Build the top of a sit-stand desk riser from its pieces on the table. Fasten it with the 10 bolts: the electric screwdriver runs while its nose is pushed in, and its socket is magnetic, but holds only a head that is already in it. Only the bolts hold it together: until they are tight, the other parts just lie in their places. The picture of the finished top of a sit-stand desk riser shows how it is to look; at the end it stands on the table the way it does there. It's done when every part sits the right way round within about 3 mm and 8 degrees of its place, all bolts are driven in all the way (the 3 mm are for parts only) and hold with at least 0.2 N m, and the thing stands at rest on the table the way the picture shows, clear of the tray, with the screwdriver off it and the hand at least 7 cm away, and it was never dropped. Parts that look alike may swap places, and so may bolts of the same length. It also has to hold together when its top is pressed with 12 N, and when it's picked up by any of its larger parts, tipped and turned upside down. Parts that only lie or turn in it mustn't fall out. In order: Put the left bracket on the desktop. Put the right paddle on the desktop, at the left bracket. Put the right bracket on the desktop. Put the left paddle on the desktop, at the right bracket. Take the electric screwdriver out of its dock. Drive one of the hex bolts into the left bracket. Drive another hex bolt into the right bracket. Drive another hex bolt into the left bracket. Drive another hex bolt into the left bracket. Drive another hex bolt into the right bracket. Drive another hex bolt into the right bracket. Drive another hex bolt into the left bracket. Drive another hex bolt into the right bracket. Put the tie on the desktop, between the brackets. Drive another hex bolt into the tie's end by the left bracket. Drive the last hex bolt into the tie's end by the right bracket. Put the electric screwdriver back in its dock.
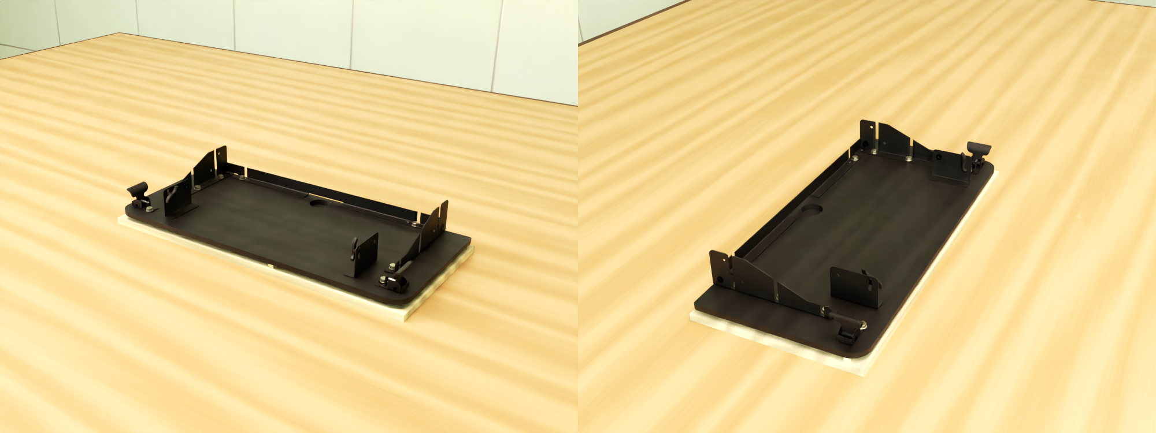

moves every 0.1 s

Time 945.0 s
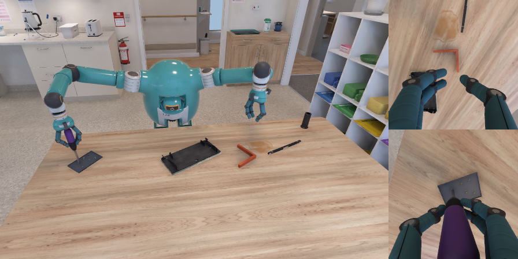C533 R346670482505600499576497564024t500480644i512521646m488521646e332607557 L573639494500600500553500415024t500521645i512480647m488480647e593609561

R487500485500519501500
R487499487500516500500
R488499488499512500500
R489500492499507500500
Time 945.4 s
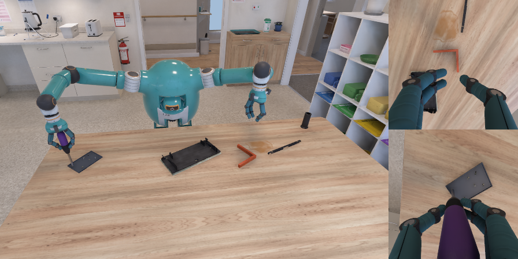C533 R341670476505600497589497546024t500480644i512521646m488521646e333607552 L573639494500600500553500415024t500521645i512480647m488480647e593609561

R491500496500503501500
R493499500
R494499501
R495499501
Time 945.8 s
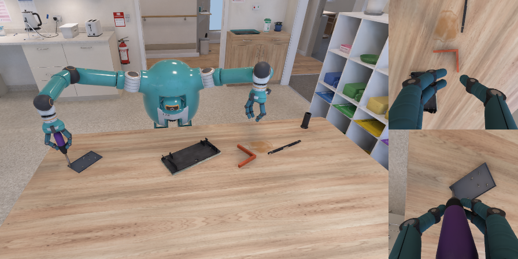C533 R338670476504600498589498545024t500480644i512521646m488521646e333608551 L573639494500600500553500415024t500521645i512480647m488480647e593609561

Ri500477491
R499496500
R499493500
R504491496502498503500e504496491
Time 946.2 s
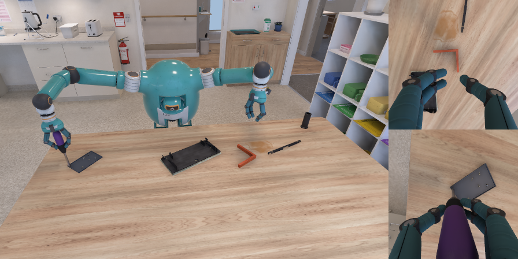C533 R337668476503600498589498545024t500479644i512521646m488521646e333608552 L573639494500600500553500415024t500521645i512480647m488480647e593609561

R514491489508494509500
R523494484513490514500
R527500483515489516500
R528503485514489516500e529501456
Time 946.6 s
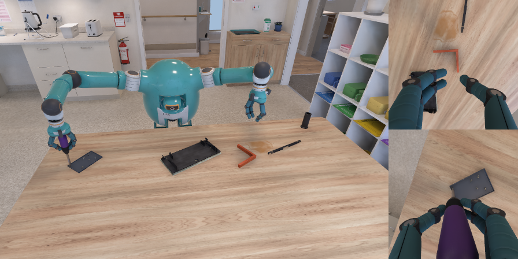C533 R346667470483597515581505558024t500479644i512521646m488521646e341608536 L573639494500600500553500415024t500521645i512480647m488480647e593608561

R528506488512489517500
R527508490511489517500
R528512492511490518500
R527513494511490518500
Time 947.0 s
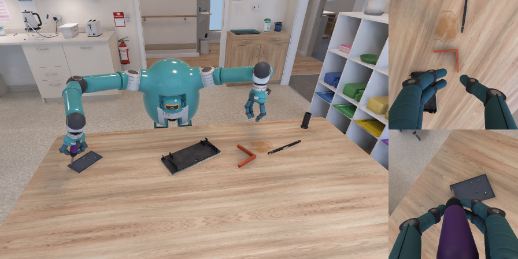C533 R358671466455585526569514571024t500480644i512521646m488521646e354610521 L573639494500600500553500415024t500521645i512480647m488480647e593608561

R526515497510489518500e534506473
R525516499509490518500e535502476 Le500503499
R524517500507490518500e538501477
R523519503507490518500e540503479 Le500503499
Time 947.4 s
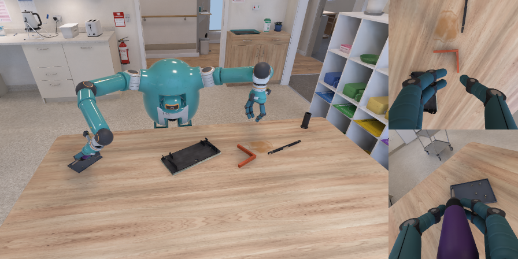C533 R367678466430566527552521583024t500480644i512521646m488521646e369612509 L573639494500600500553500415024t500521645i512480647m488480647e593608561

R523519504506490518500e542504481
R520521505506491517500
R516516504504492513500
R509515505503495509500
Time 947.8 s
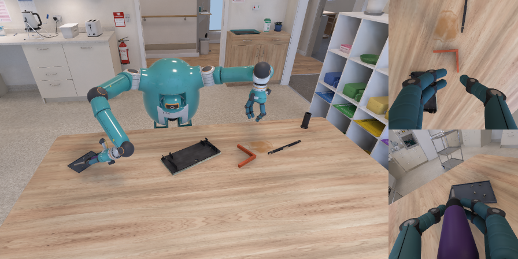C533 R375686468414546521535524590024t500480644i512521646m488521646e385617503 L573639494500600500553500415024t500521645i512480647m488480647e593608561

R506510503501497506500
R503506502
R501502501500499501500
hold
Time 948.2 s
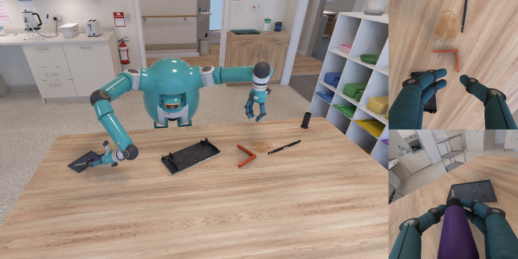C533 R376688468411542519532525591024t500480644i512521646m488521646e388620502 L573639494500600500553500415024t500521645i512480647m488480647e593608561

hold
hold
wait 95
R498500500
R495500501
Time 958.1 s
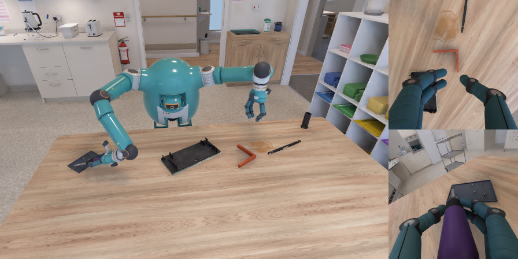C533 R375689468411542519532525591024t500480644i512521646m488521646e387620502 L573639494500600500553500415024t500521645i512480647m488480647e593608561

R490500502
R487501502500500499500
R488501501
R492501501
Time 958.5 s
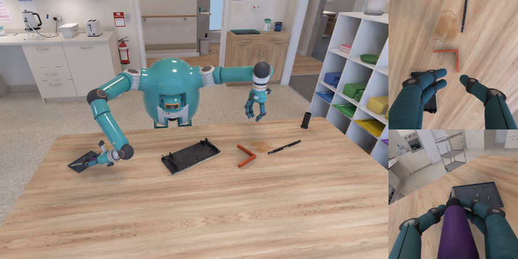C533 R370689469412543519532525591024t500480644i512521646m488521646e384619503 L573639494500600500553500415024t500521645i512480647m488480647e593608561

R496501501
R498501501
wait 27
R500500500
R499500500
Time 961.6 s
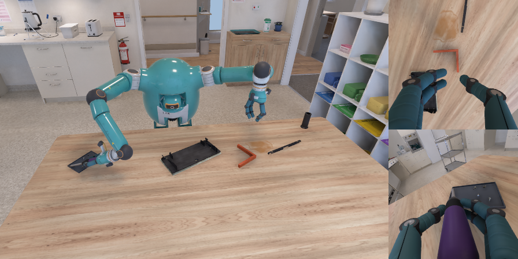C533 R369690469412543519532525591024t500480644i512521646m488521646e383619503 L573639494500600500553500415024t500521645i512480647m488480647e593608561

R498500501
R498500501
R498500501
R498499502499500500500
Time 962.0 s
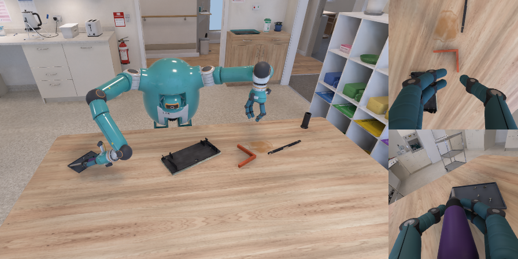C533 R368690469412543520532525591024t500480644i512521646m488521646e382620503 L573639494500600500553500415024t500521645i512480647m488480647e593608561

R497499502
R498499501
R499499501498501500500
R499499501496502501500
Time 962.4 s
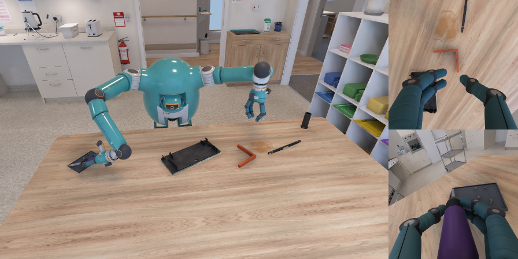C533 R367690470412543519533527591024t500480644i512521646m488521646e381619504 L573639494500600500553500415024t500521645i512480647m488480647e593608561

R499499501494503501500
R499499501493503502500
R499499501493503502500
R499500501493503502500
